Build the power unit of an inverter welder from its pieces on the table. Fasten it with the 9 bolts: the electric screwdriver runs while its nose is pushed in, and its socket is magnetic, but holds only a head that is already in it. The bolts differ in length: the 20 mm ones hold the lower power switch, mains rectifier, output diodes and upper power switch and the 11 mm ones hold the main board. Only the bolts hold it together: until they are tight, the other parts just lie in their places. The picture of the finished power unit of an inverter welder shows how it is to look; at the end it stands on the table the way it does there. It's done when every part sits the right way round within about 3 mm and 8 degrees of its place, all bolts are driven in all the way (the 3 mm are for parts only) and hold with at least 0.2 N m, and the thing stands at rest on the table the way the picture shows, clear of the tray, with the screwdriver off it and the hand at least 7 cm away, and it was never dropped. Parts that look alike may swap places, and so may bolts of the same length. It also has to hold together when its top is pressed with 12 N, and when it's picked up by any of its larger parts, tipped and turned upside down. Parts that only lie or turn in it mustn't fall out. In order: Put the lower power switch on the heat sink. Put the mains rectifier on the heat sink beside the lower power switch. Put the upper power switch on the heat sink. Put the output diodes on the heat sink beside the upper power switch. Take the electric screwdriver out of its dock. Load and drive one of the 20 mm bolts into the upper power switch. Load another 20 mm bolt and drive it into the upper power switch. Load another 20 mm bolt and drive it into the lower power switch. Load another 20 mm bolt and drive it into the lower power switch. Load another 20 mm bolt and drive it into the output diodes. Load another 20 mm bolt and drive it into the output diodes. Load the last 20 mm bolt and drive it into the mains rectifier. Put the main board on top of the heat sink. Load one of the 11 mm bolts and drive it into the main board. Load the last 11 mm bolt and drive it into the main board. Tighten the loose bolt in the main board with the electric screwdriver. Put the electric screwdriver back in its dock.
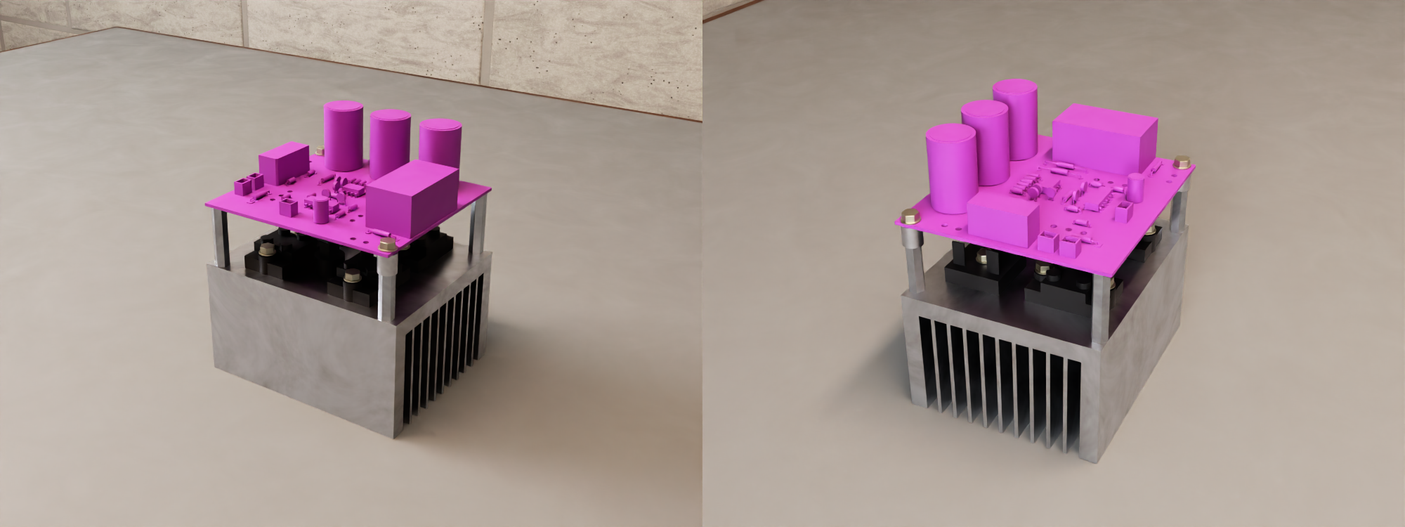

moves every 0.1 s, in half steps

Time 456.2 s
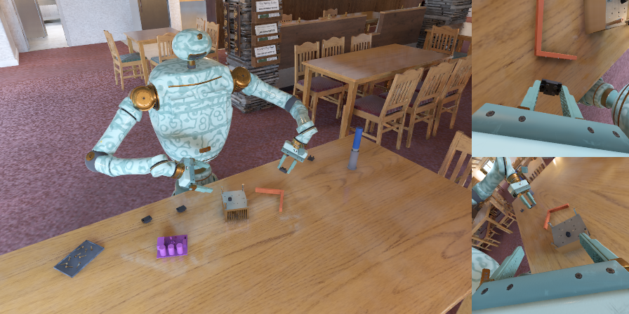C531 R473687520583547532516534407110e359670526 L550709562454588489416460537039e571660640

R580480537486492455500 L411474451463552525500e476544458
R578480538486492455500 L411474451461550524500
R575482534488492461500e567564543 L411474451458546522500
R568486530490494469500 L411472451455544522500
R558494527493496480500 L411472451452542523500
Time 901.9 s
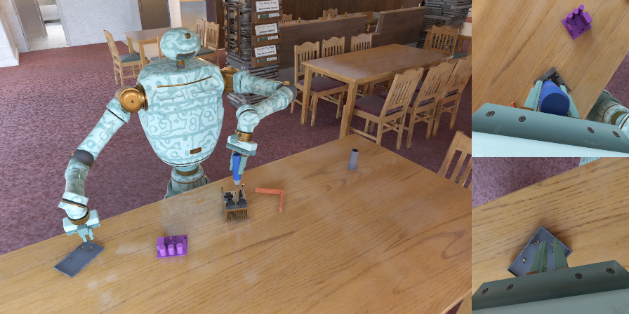C531 R357721471489597522591501542013e341669528 L498675510478594473424501565032e553622583

hold
hold
L500510500
hold
L500510500
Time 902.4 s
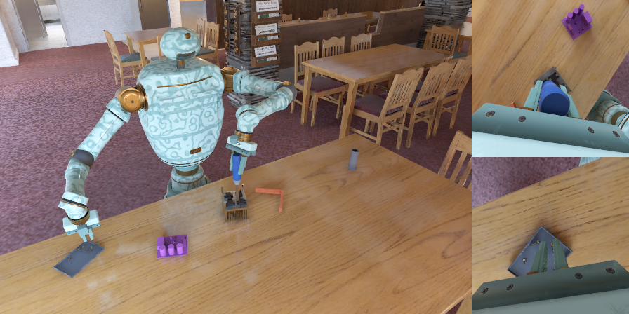C531 R357721471489597522591501542013e341669528 L497675510478594473424501565032e553622583

hold
L502510501
hold
L500512500
L500510500
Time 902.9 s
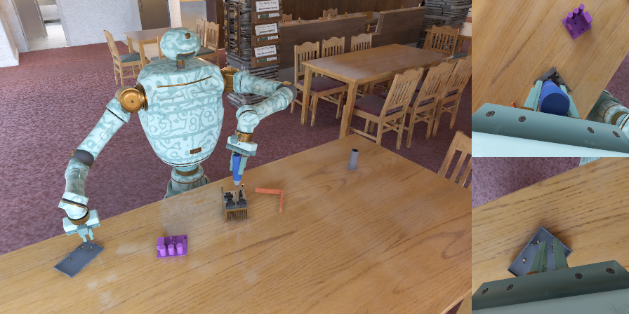C531 R357721471489597522591501542013e341669528 L498676510478594473424501565032e553623583

hold
hold
L502510501
hold
L500510500
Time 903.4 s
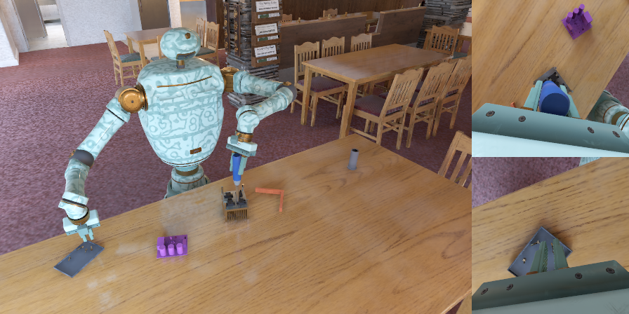C531 R357721471489597522591501542013e341669528 L498676510478594473424501565032e553623583

L500510500
hold
L500512500
hold
L500510500
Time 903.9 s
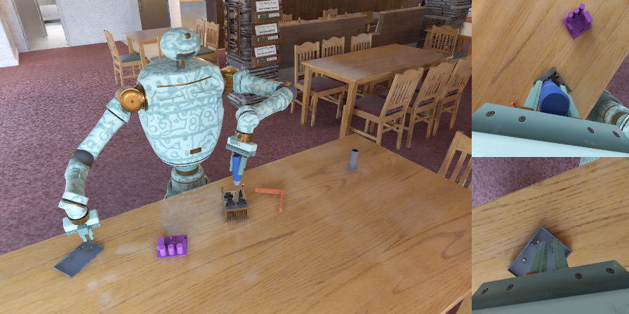C531 R357721471489597522591501542013e341669528 L497676510478594473424501565032e553623583

hold
L502510501
hold
L500510500
L500510500
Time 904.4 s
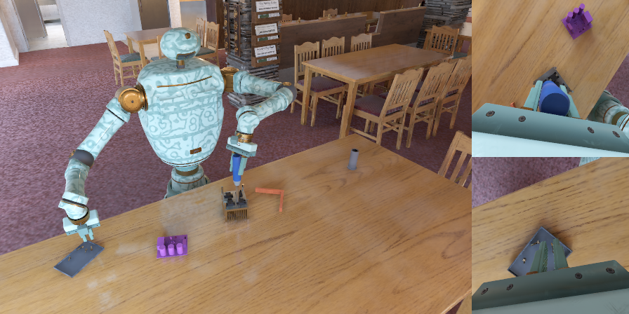C531 R357721471489597522591501542013e341669528 L497676510478594473424501565032e553623583

hold
hold
L500510500
hold
L500510500
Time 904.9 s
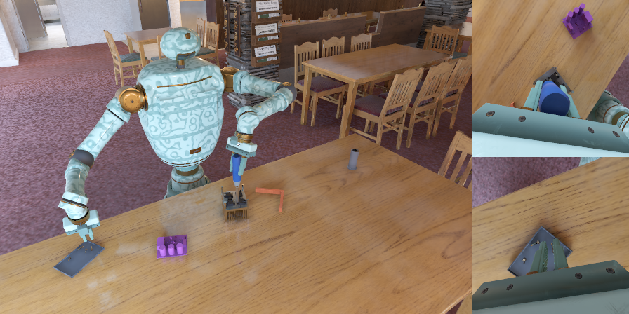C531 R357721471489597522591501542013e341669528 L497677510478594473424501565032e553623583

hold
L502510501
L502510501
hold
Le499534502
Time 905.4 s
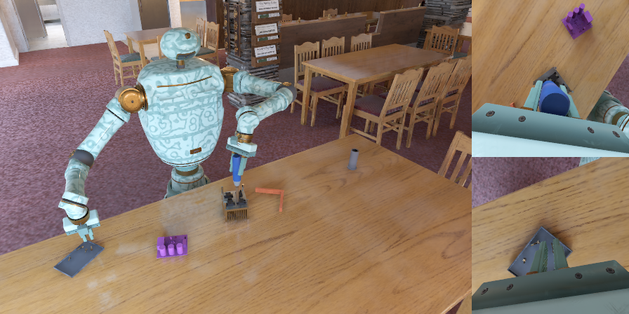C531 R357721471489597522591501542013e341669528 L497677510478594473424501565032e553623583

hold
hold
hold
hold
hold
hold
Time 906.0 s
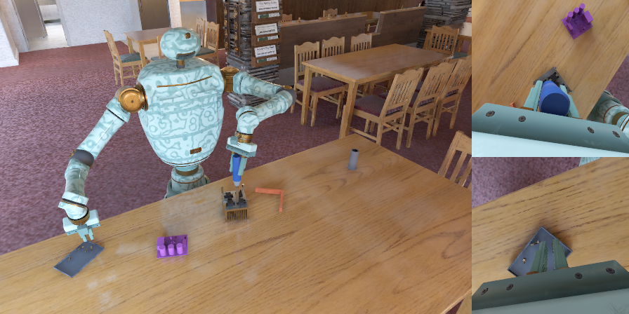C531 R357721471489597522591501542013e341669528 L497677510478594473424501565032e553627583

hold
hold
hold
hold
hold
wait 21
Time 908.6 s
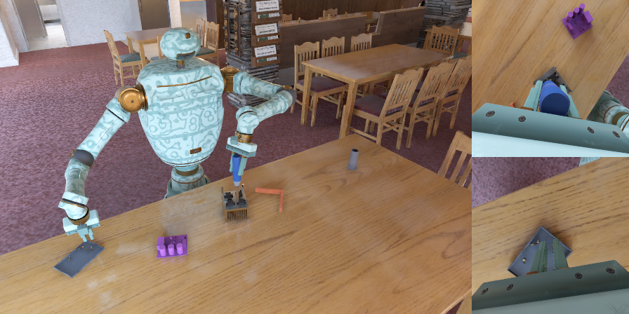C531 R357721471489597522591501542013e341669528 L497677510478594473424501565032e553627583

hold
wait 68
R501502498500500500496 L500506500
R502508497500498500500 L500500500
R504514493500496500500 L500486500
R505522491500494500500 L502470501
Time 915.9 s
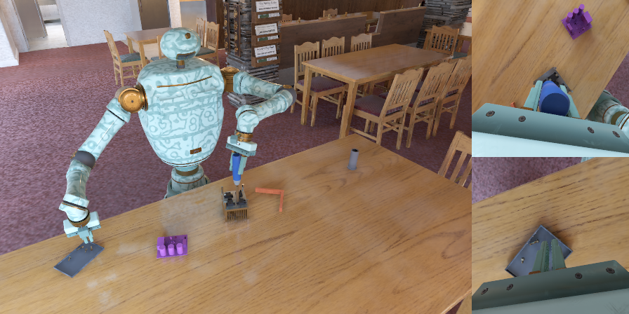C531 R358724470489597522590501543007e343670527 L497675510478594473424501565032e553626583

R506526490500494500500 L502458501
R504526493500496500500 L501450503
R502524497 L499456502
R499518497497498501500 L499468502
R500512500 L499482502
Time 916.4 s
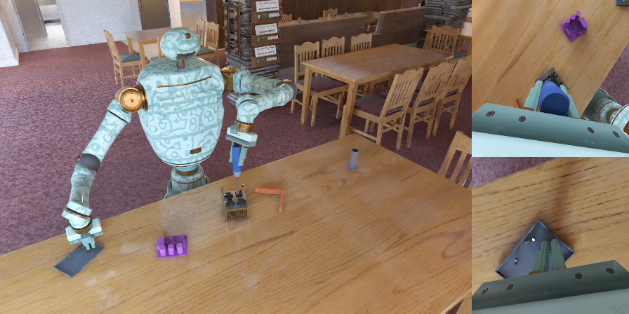C531 R358730468488597521589501546007e347673526 L498665510479594473424501565032e553620583

R499506502 L499490502
R499502502500500500500
hold
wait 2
R499500502500500500493
hold
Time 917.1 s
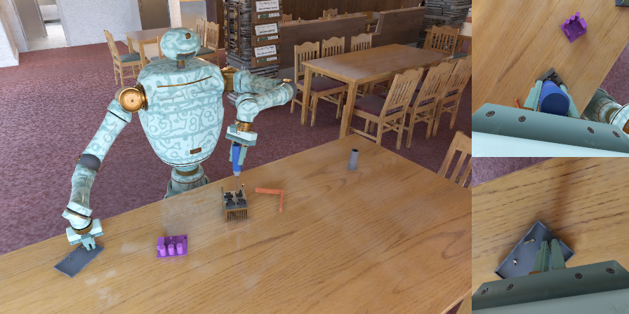C531 R358730468488597521589501546003e347673527 L498665510479594473424501565032e553619583

hold
hold
R500500500
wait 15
R499496502 L496494500
R499490502 L486490496
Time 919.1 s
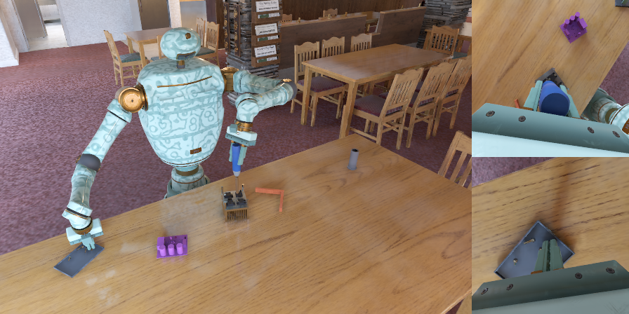C531 R358730468488597521589501546003e347673526 L497664510478594473424501565032e553619582

R501478503500502500500 L470480492
R505466503500506500500 L452468486
R513460505502518501500 L437458485
R525462509506534501500 L428454481
R538472517508550502500 L428454481
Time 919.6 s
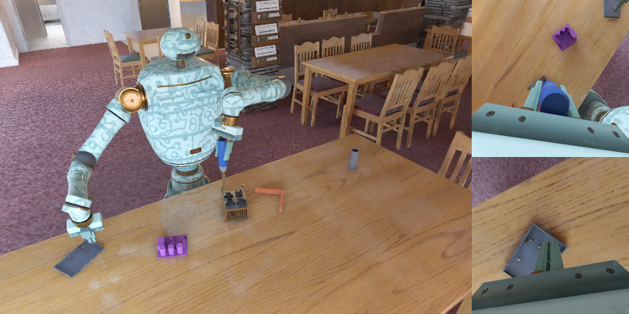C531 R361722469490597524594501534003e344669525 L484657506479594474424501565032e545613574

R548480521508564502500 L434456483
R556484523511572502500e494484490 L445464487
R559484525511576502500 L461472491
R560484523510578503500 L477484496
R561482521510578503500
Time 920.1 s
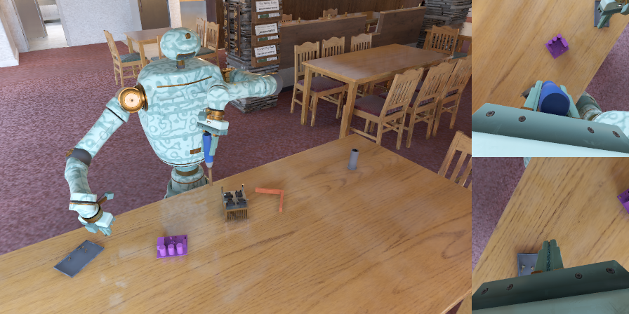C531 R377718475508594533594504466003e342664523 L472649503479594473424501565032e535607568

R562484520511578502500
R561486519511578502500e492498507
R561486519512578503500
R561486519514576504500
R559486518518572505500
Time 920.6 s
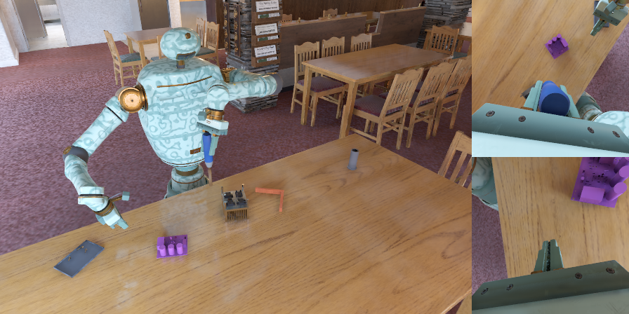C531 R393714480527591530551513415003e339662524 L472649503478594473424501565032e535607568

R560486520525570505500
R559484522531570506500e506500494
R559482522535568507500
R559484522538566506500 L499496502
R559484522541566505500
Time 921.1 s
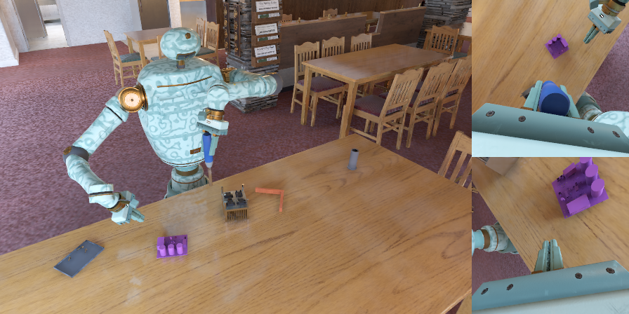C531 R408710485542584536493542410003e340662522 L472649503479594473424501565032e535607568

R559484522541566505500
R557482521539566504500
R558482519539566504500
R557482517538566506500e500508507
R557484517540564507500
